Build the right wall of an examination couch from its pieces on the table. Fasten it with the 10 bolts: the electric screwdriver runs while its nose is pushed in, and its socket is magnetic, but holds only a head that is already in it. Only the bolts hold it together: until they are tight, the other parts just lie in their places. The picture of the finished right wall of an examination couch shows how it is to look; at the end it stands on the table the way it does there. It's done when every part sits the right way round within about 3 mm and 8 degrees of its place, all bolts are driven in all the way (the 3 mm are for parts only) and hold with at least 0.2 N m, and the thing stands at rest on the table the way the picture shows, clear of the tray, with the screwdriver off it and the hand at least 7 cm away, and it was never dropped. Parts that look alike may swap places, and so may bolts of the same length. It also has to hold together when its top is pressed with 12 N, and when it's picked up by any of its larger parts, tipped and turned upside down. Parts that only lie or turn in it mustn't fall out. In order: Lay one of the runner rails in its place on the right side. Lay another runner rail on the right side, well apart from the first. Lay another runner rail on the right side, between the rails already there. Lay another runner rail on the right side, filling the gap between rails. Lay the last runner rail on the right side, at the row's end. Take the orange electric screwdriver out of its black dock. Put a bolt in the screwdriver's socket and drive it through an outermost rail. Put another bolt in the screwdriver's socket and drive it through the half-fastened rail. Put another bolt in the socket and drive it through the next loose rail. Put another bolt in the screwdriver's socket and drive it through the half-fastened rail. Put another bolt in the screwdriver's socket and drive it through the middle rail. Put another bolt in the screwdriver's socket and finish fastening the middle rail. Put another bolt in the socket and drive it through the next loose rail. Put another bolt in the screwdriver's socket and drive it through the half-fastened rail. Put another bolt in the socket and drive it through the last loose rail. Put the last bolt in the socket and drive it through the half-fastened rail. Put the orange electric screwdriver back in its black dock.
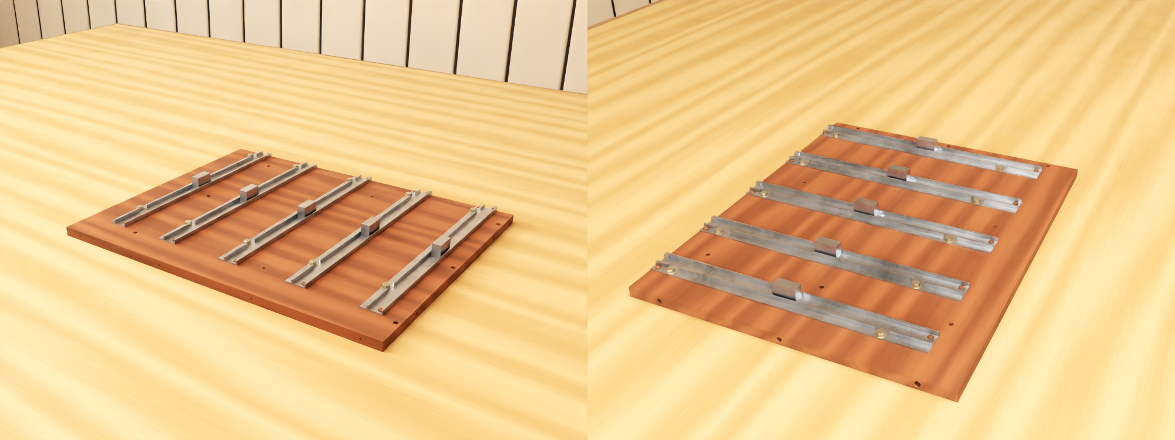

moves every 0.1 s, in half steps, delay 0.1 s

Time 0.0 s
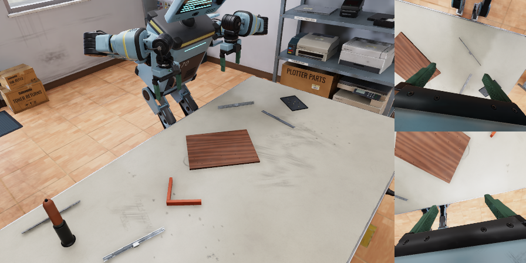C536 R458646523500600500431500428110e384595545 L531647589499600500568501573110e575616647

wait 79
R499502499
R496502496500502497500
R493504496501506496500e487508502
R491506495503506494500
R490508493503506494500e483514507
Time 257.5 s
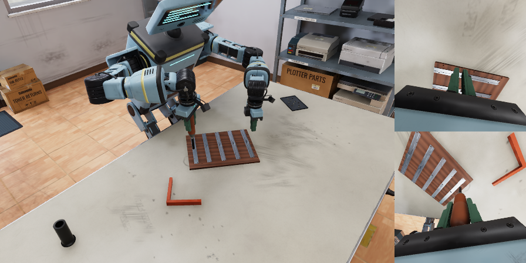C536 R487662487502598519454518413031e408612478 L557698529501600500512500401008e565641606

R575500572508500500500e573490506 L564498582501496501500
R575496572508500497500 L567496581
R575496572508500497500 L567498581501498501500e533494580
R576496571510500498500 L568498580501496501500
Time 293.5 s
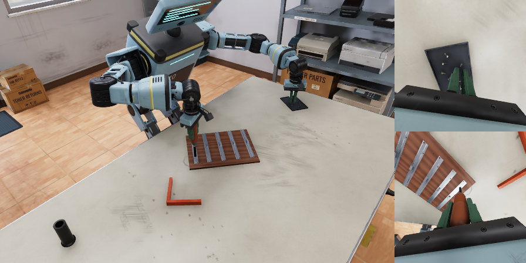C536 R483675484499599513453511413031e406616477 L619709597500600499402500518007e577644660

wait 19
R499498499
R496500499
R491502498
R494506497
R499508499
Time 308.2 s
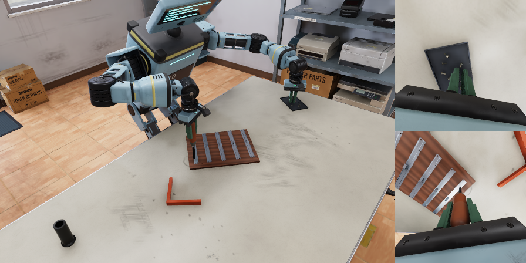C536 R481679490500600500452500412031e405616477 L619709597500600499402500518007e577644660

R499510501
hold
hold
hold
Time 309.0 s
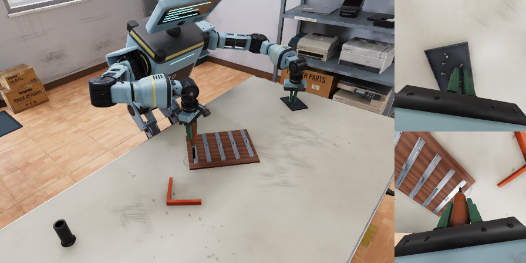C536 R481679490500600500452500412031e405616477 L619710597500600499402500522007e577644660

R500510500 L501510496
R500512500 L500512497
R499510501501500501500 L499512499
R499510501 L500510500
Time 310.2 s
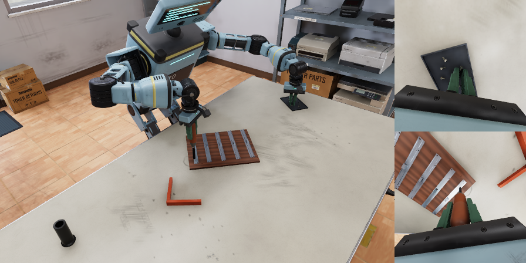C536 R481680490500600500453500412031e405617477 L619713596500600499403500525007e577645659

L500500500500500500492
L500502500
R499512501
hold
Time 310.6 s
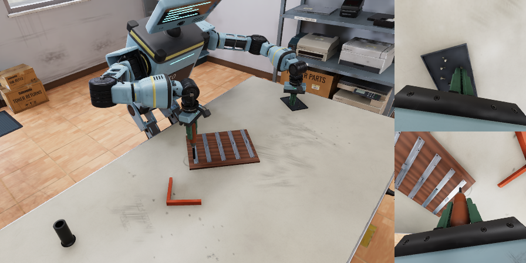C536 R481680490500600500452500412031e405617477 L619713596500600499403501525002e577645659

hold
hold
hold
hold
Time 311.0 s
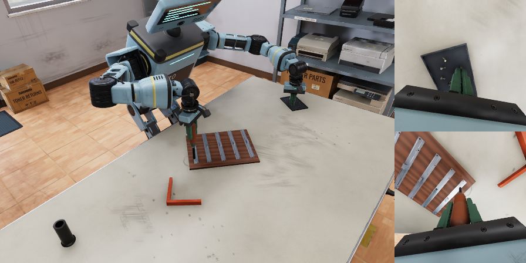C536 R481680490500600500452499412031e405617477 L619713596500600499403501525002e577645659

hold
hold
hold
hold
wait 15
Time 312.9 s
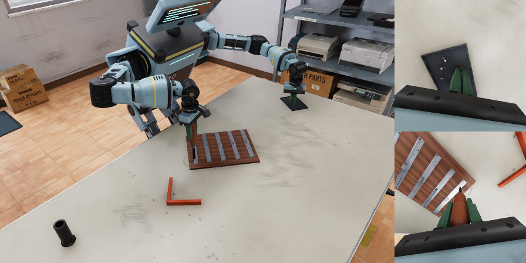C536 R481680490500600500452499412031e405617477 L619713596500600499403501525002e577645659

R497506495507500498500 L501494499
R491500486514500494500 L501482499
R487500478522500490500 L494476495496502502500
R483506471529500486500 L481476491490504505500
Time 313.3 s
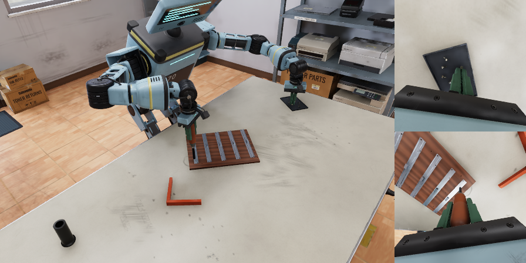C536 R479679487504600509453510412031e400619477 L619710596500600498403500526002e577644660

R481512467533500484500 L465482485484506509500
R481514467533500484500 L449486476478508513500
R483512471529500486500 L430488467475508513500
R485510475525500487500 L416490462472506513500
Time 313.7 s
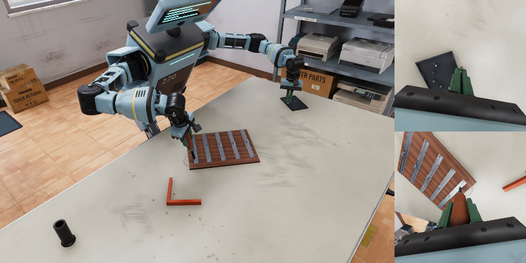C536 R475681479517593534456538419031e391625478 L605706589491598481405497532002e576645667

R491500486515500492500 L410490459472506513500e493504534
R497484497e493494502 L409492458474508514500
R502470504 L409492458472508513500
R506466505 L407492460472508513500
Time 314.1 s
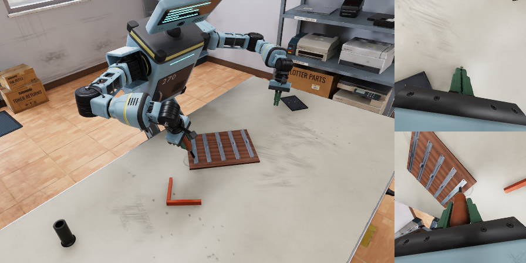C536 R475677478519591538457542420031e390624478 L586704580481591462407496538002e574646673

R518470516501500501500 L407494460474506511500
R537472528503498503500 L409492458472506510500
R552474547 L412492461472506510500
R565476559501498501500e559478494 L414492463471506511500
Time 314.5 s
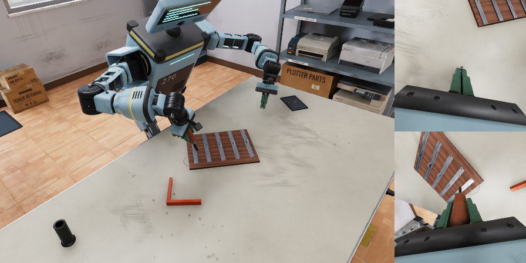C536 R482672484517591539457542420031e396622477 L568702573473581448409497542002e572650677

R573478566500498503500 L425492467472506510500
R574482567502500504500 L438492471475506510500
R572486567503500503500 L452494478479504508500
R573486566503498503500e575484506 L464496484485504505500
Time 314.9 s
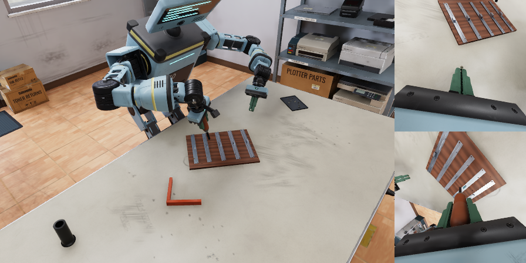C536 R498668499514591540456542420031e412619477 L554701566466568435411499546002e571653678

R572486567 L478498491490502502500
R574484567501498501500
R573486566503498503500e583486521
R570486568 Le504496498
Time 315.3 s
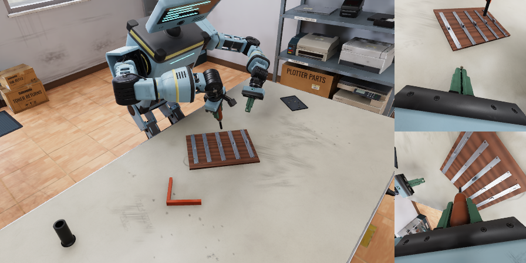C536 R514665513512590541457542420031e431615480 L551701565465565433412500547002e570655678

R570486568501500501500
R573484568501498501500
R572492567503498503500
R574490567503500503500e583492548
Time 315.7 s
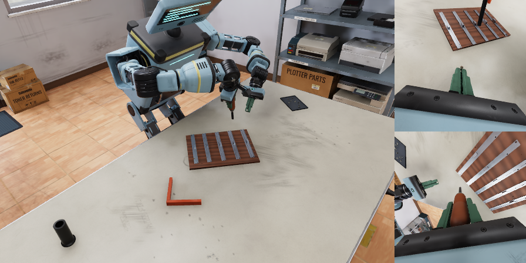C536 R530663529509590543457542420031e449614488 L551701565465565433412500547002e571654678

R570492566501500501500 Le500500500
R568494561501498501500e575498557
R555502555
R551496545501498501500
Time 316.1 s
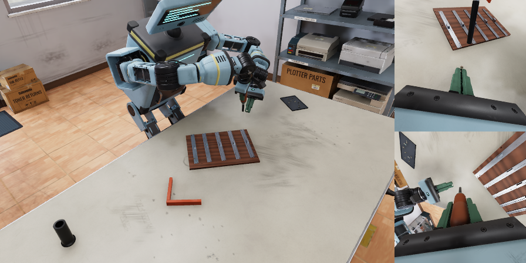C536 R544662542507590544457542420031e465613500 L551701565465565433412500547002e571654678

R533510532
R518518522
R509514511500500500500
hold
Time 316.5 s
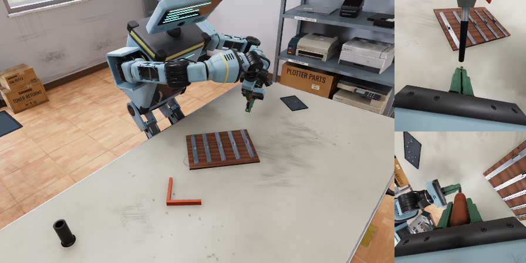C536 R550665548506589544457542420031e471616505 L551701565465565433412500547002e571654678

hold
hold
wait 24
R499502501
R497510506
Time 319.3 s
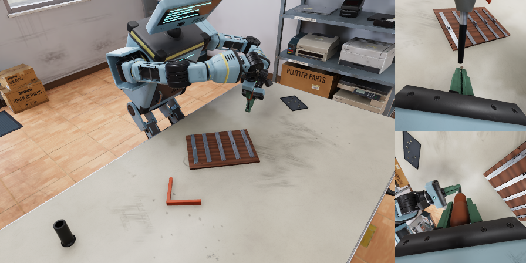C536 R550665548506590544457542420031e471616505 L551701565465565433412500547002e571654678

R496514507
R497512506
R499508504 L500498500
R496504504
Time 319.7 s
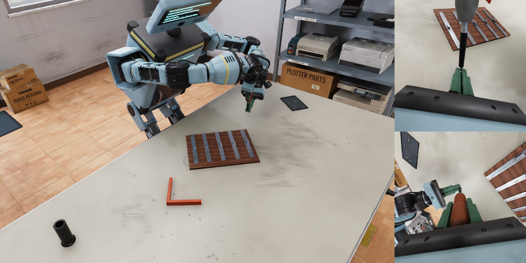C536 R549668549506590544457542420031e471617505 L551701565465565433412500547002e571654678

R490502505500502497500
R485500508495506490500
R479498514491502484500e469474475
R482500511489484477500
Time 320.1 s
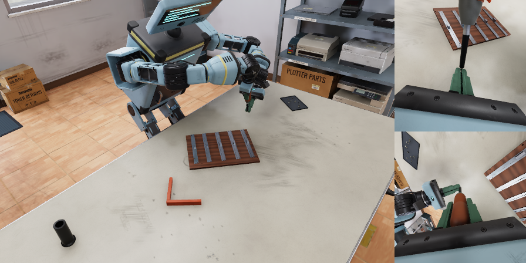C536 R546668551514591540458542420031e466614501 L551701565464565433412500547002e571653678

R483502507487462470500
R492506503484434467500e489512488
R499502501481416464500
R500502503480410463500
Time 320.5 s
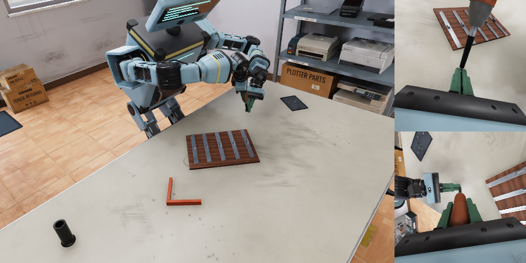C536 R544668551520591537500538408031e463616498 L551700565465565433412500547002e571653678

R499500501480412463500e501516499
R500500500481418467500 Le500506500
R501502499486434474500e504512501
R499506504492466488500
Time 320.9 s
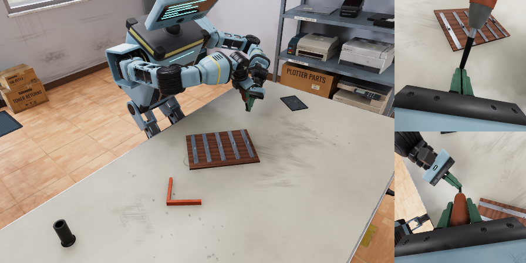C536 R544668552520591537563517424031e464620497 L551701565464565433412500547001e570654678

hold
R499506501500498500500
hold
hold
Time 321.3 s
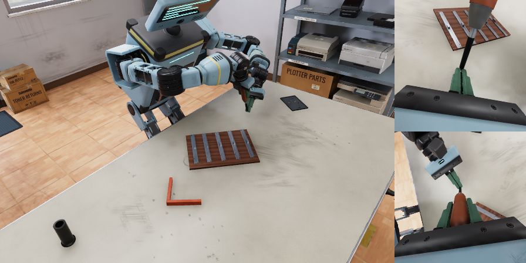C536 R544668552520591537570513430031e464619497 L551701565465565433412500547002e570653678

hold
hold
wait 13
L500500500499500501515
L500498500499500501514
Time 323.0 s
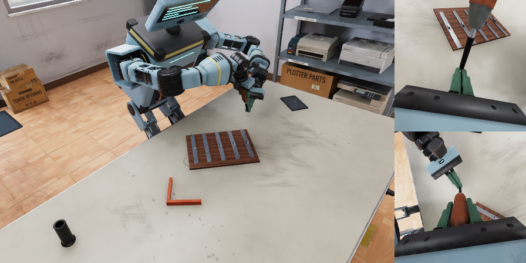C536 R544668552520591537570513430031e464619497 L551701565464565433412500547002e570653678

hold
R500496500 L499502501
hold
hold
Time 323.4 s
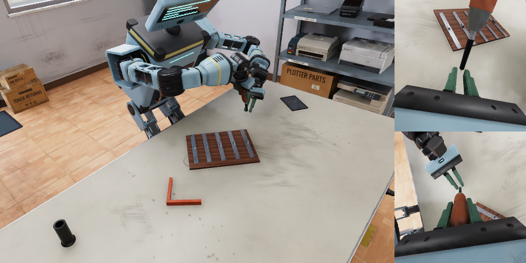C536 R544668552520591537570513430031e464619497 L551700565464565433412500547016e570653678

hold
R500494497 L503502505
R496488496500502500500 L508502512500502497500
R491488495500508506500 L514502515499512486500
R480494493500514508500 L518502513496524472500
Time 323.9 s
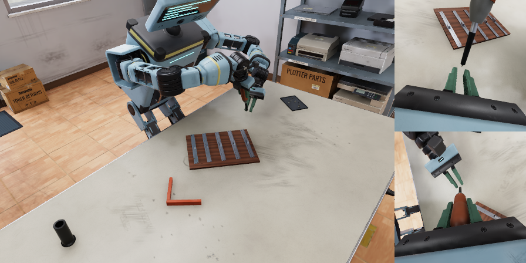C536 R543667551519591536568514428031e463618497 L553701567465566434414504550016e570652679

R470498489499522513500 L530504514494536459500
R458498484499528516500 L539504519493546451500
R445500477501530517500 L549504523494552449500
R433500472501530517500e452478470 L557506527494554449500
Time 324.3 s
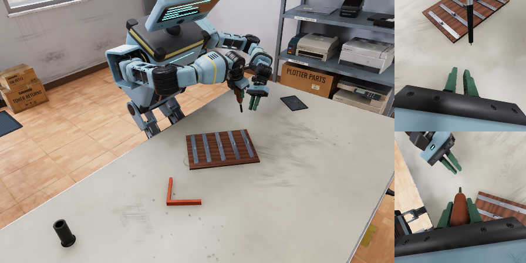C536 R534667548516593533551521416031e457616493 L561702571468574441441533574016e571651679

R431498473498530517500 L558506528495556452500
R429500471498530517500 L560504529496558453500
R429502471498530517500 L560506529498560455500
R428502470498530514500 L561504528498560455493
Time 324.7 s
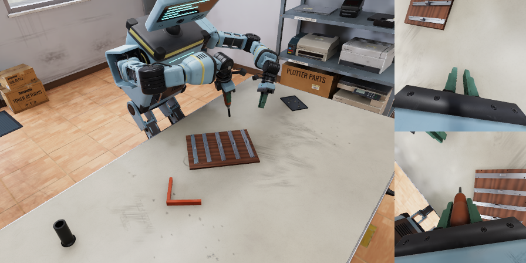C536 R516667541511596528524524406031e446611487 L576703578473584453499549587016e571649678

R430500470498530514500e444480479 L561504528498562458500
R431500473497530516500 L561504528501564460500
R431502473497532516500 L561506528502564462500
R431506473497532516500 L560508529502566464500
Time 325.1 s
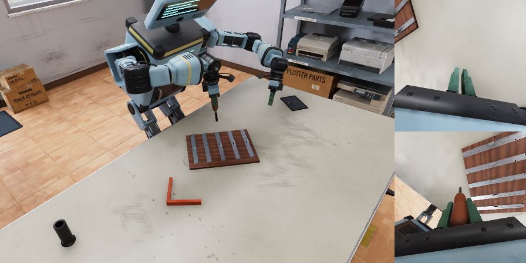C536 R503668535507597523501523403031e433608482 L588704584478590463547543577007e572647676

R432502471496532513500e440488489 L562502529504568466500
R431502473495532512500 L561502528504568469500e510494482
R431504473495532512500 L561504528505568470500
R436506475495530512500 L562500526507568471500
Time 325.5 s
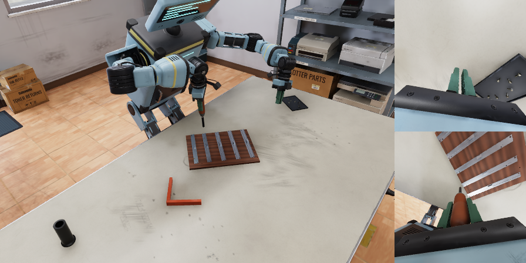C536 R486669528503598518472518406031e419606480 L603705591486596477590522537007e574646672

R447514482495530512500 L560508529509570475500
R462514485495528512500 L561506528510572477500
R478516491496522510500 L560508529512572478500
R489518498497516506500 L557508527512570481500
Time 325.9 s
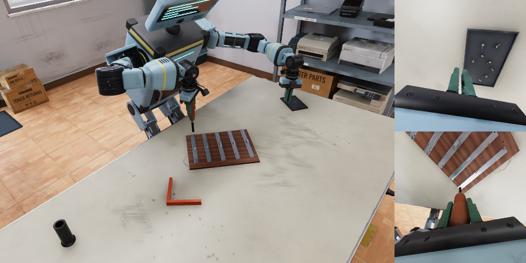C536 R479673525498599515455513412031e413607479 L615706596492599488599507492007e575645666

R497512500497508503500 L548510524512568484500
L538510518512562487500e506492476
L526512513511550491500
L513512506508538494500
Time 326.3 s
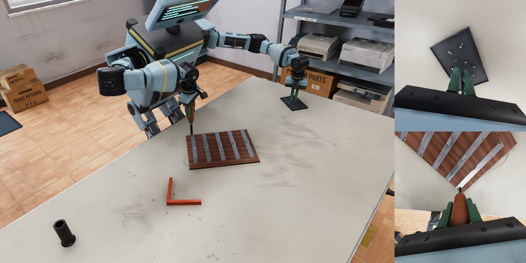C536 R479674525498599514452511413031e414607479 L623709601499600500584501446007e576644661

L503510503505522497500
hold
hold
hold
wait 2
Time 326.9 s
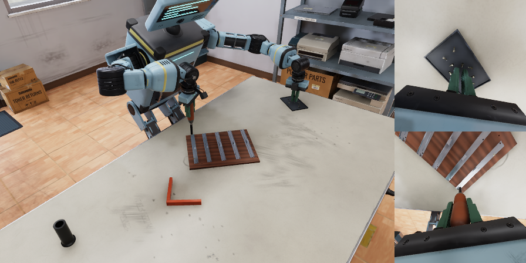C536 R479674525498599514452511413031e414607479 L624709601500600502581501441007e576645660

hold
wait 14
R496506502
R493512502
R494512500
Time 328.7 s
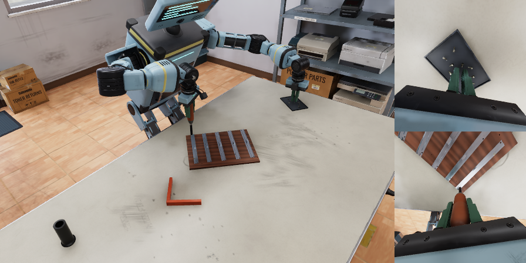C536 R478676526498599514452511413031e414608479 L624709601500600502581501441007e576645660

R499510501
R499506504
R499500507
R498500514493500499500
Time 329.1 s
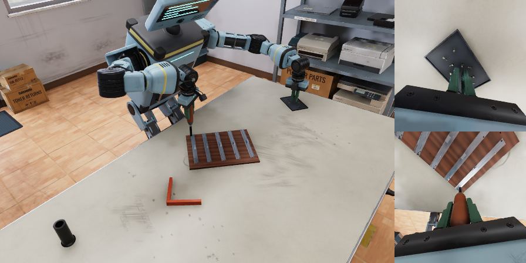C536 R478677526498599514452511413031e414608479 L624709601500600502581501441007e576645660

R498500520486500498500e526476510
R498498523483500498500
R498498520483500498500
hold
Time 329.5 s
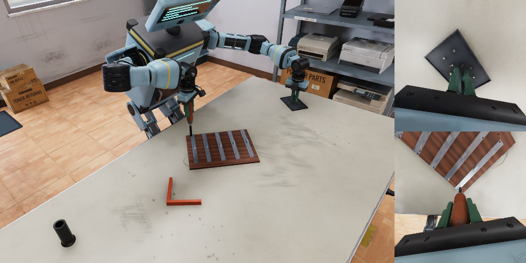C536 R477677530499600501452500412031e420603481 L624709601500600502581501441007e576645661

R497500503499500499500
hold
L500500500
hold
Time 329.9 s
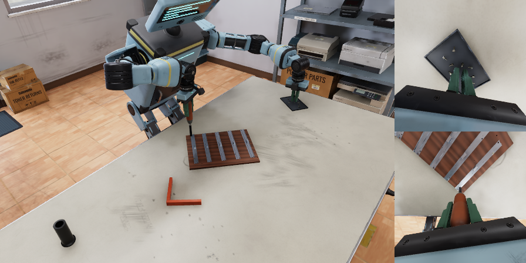C536 R477677531500600500452500412031e421603481 L624709601500600502581501441007e576645661

hold
hold
R500498500
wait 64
R500502500
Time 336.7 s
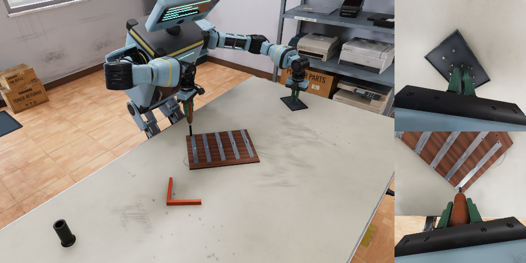C536 R477677531500600500452500412031e421603481 L624709601500600502581501441007e576645661

R500508500
R500510500
R500510500
R500510500
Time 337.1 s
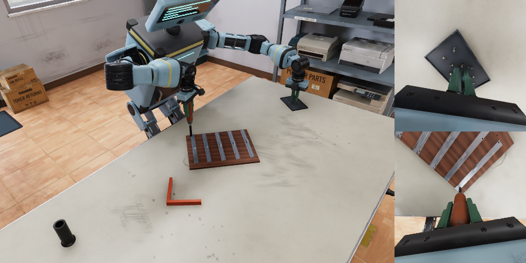C536 R477679531500600500452500412031e421604481 L624709601500600502581501441007e576645661

hold
hold
R500506500500500500500
hold
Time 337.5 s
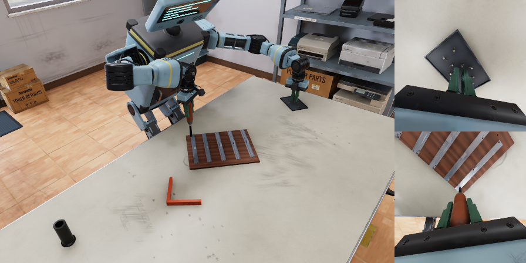C536 R477679531500600500452500412031e421604481 L624709601500600502581501441007e576645661

hold
hold
hold
hold
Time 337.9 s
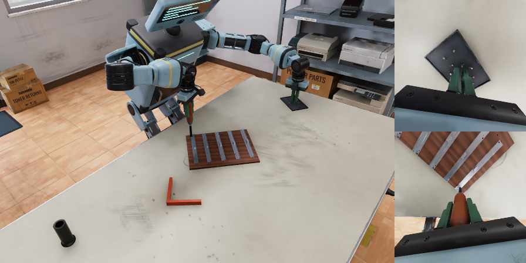C536 R477679531500600500452500412031e421604481 L624709601500600502581501441007e576645661

R500508500 L503504503499504501500
L504506504499508501500
L504510504500508500500
L503510500
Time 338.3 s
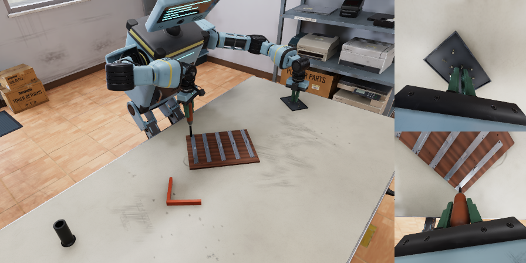C536 R477679531500600500452499412031e422604481 L624711602499600501578502437007e576646661

R499508499 L500510500
L499510499
L500510500
R500508500 L501510499
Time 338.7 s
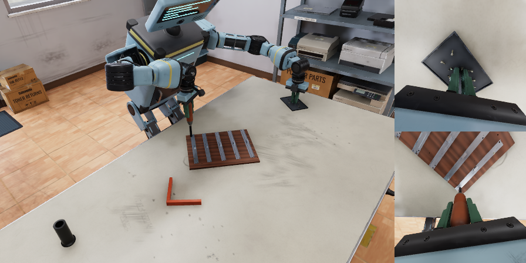C536 R477679531500600500452500412031e421604481 L624713602499600501578501437007e576647660

L501510499
L500500500
hold
hold
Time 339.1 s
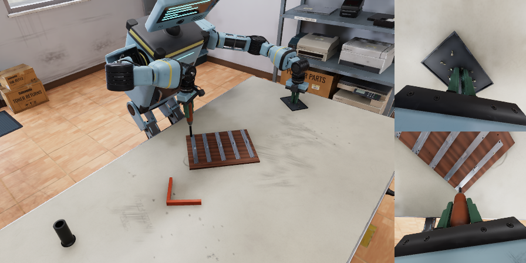C536 R477680531500600500452500412031e422604481 L624713602499600501578501437007e576647660

hold
hold
hold
L501502499500500500497
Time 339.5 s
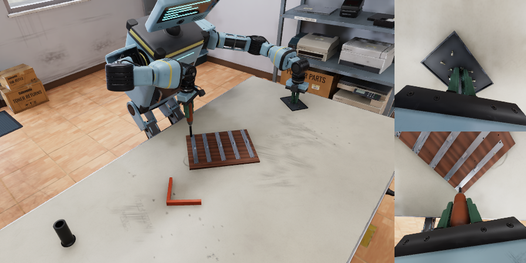C536 R477680531500600500452500412031e422604481 L624713602499600501578501437007e576647660

R500508500500502500500
hold
L500502500
R500508500
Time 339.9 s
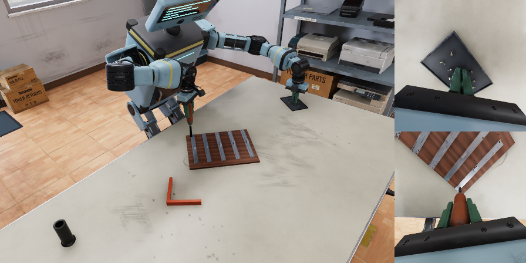C536 R477680531500600500452499412031e422604481 L624713601499600501578501437002e576647660

hold
hold
hold
hold
